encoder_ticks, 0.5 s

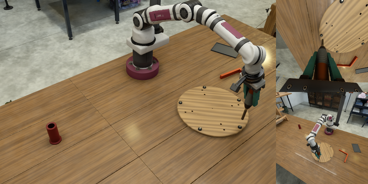R joints -1 57 48 -5 88 -111, 554 88 158, 3 33 -94, -99 15 2, 32. Camera 895 -709 867, -59 45 -67, 60 80 1
2039,2693,2596,1986,3044,780,32

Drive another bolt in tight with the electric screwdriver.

2040,2707,2565,1966,3051,791,0
